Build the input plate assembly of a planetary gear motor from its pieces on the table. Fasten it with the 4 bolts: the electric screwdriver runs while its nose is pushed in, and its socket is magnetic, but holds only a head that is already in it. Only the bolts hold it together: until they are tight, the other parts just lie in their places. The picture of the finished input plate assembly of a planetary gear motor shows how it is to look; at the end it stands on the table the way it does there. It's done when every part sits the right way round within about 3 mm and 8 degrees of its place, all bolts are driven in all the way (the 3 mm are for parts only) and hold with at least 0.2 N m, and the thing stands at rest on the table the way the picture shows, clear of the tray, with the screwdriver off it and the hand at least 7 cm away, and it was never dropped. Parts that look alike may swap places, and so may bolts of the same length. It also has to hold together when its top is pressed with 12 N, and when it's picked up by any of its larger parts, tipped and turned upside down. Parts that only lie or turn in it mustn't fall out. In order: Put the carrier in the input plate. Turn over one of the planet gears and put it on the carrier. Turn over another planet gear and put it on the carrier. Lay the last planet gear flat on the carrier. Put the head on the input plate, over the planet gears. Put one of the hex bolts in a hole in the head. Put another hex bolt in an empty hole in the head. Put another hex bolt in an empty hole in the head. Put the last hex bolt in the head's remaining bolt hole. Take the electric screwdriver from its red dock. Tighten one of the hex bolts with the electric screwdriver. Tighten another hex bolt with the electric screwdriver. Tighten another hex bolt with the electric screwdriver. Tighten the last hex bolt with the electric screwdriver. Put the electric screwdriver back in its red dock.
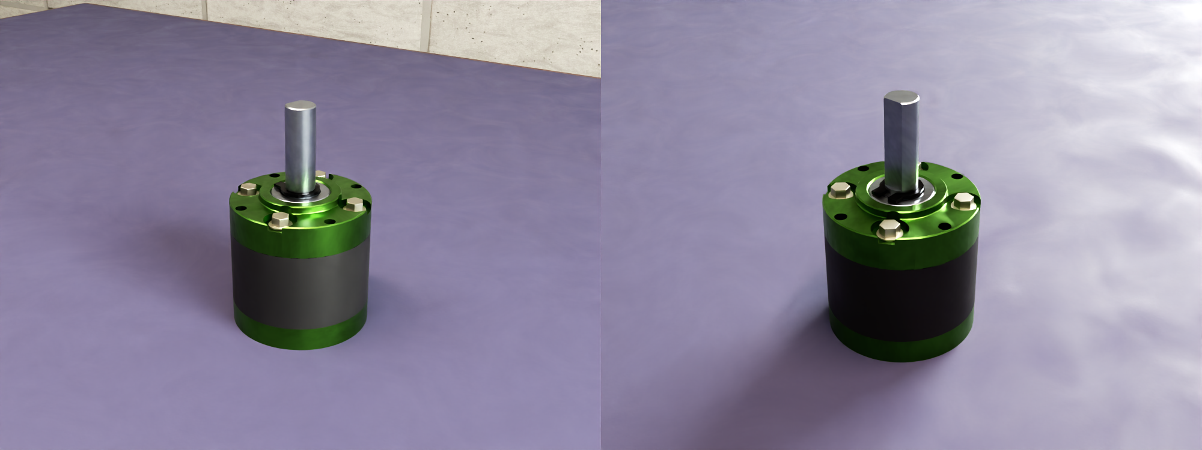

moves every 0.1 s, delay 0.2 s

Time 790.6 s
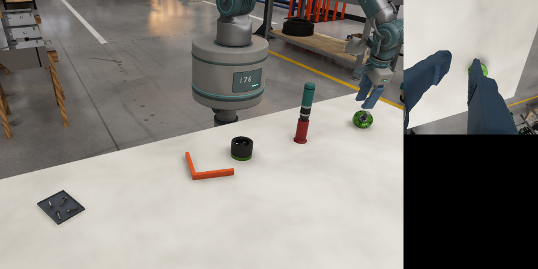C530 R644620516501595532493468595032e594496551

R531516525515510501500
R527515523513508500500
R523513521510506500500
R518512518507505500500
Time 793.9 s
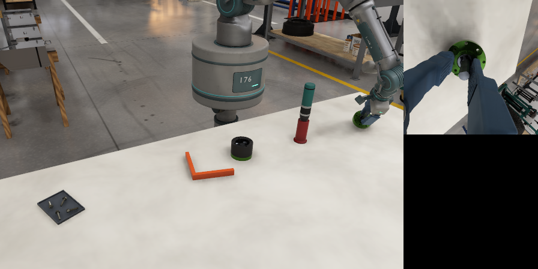C530 R662645538509581559513441580028e609525547

hold
hold
hold
hold
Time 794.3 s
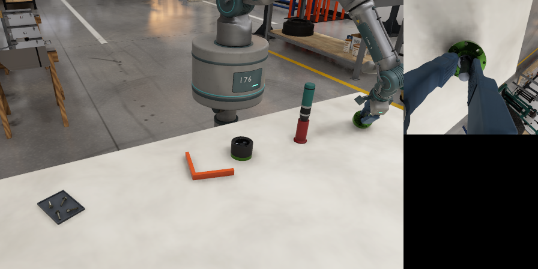C530 R662645538509581559513441580015e609525547

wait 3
R499496500
R499493500
R499490500
R498488500
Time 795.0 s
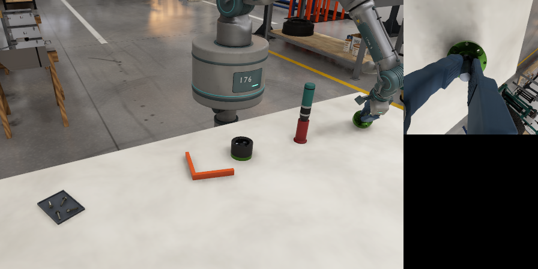C530 R662645538509581559513441580015e609525547

R498485500
R499488500
R499493500
hold
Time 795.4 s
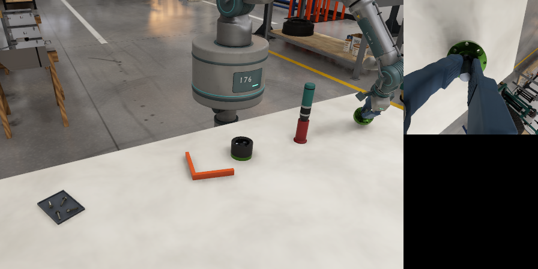C530 R662641538509581558513441580015e608522548

hold
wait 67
R498495499
R495489496
R490483490499501500500
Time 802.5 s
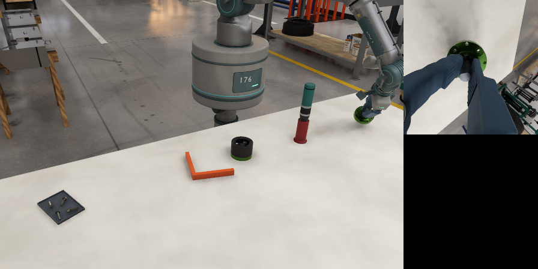C530 R662640538509581558513441580015e608521548

R483478481498503501500
R478477472497504501500
R474475464496504502500
R470476461495504503500
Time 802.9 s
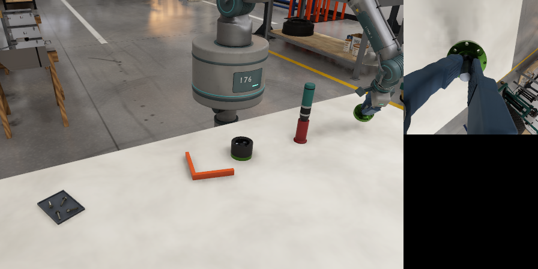C530 R659635534509582557515442580015e605516547

R467477460494505503500
R463480462493506503500
R458484463493506503500
R455487465493506503500
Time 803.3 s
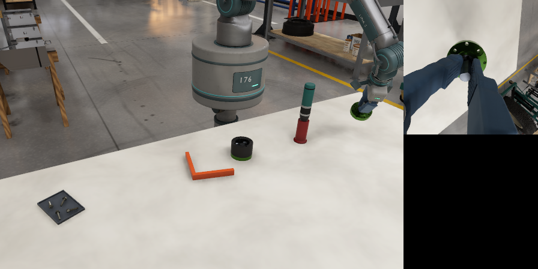C530 R647626519510586551522448583015e596509543

R453489466493506503500
R452490469492507503500
R450493471492507504500
R449494473492507504500
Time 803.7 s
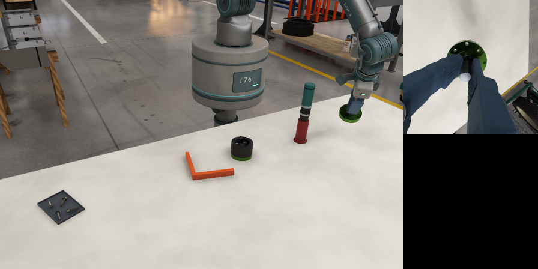C530 R629621504511591541531458585015e584501540

R449496474492507504500
R450496475492507504500
R449498476492507504500
R448500477492506504500
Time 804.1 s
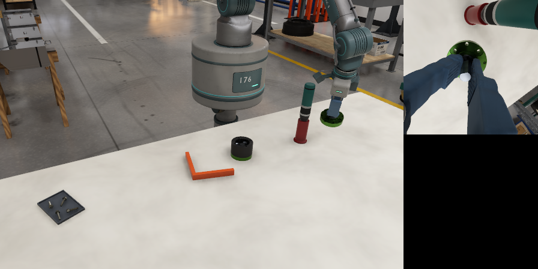C530 R609620493510595530542469585015e573495539

R447502479492506504500
R447502482493507504500
R447503486493507503500
R447504490493506503500
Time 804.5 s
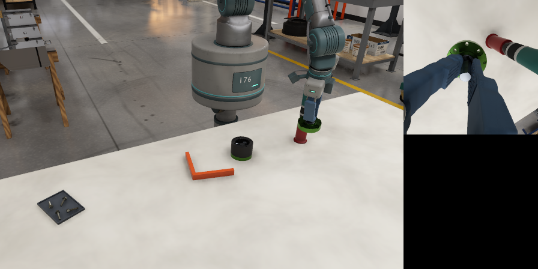C530 R587620484507598518551481584015e563491538

R446505495493505503500
R447505499494505503500
R450505501495505503500
R454506502496504503500
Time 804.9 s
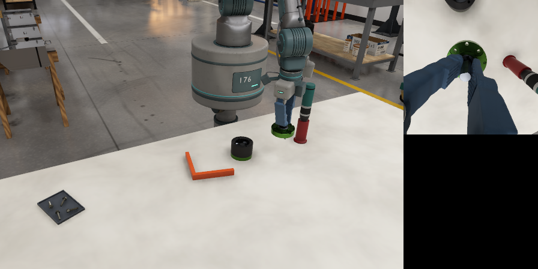C530 R565623479504600508559491580015e552488538

R462507502496503502500
R471509502497502502500
R482510502
R490509501
